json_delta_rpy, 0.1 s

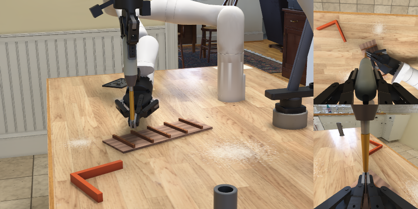R 475 24 70, 30 84 -45, 94 -34 0, 2. L 482 46 266, 1 0 -100, 4 -100 0, 36. Camera 678 1230 450, -21 -94 -27, -97 22 -3

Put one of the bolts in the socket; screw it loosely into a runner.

{"right": {"grip": 0.00}, "left": {"rotation": {"roll": 0.0, "pitch": 0.0, "yaw": -3.0}, "grip": 0.30}}
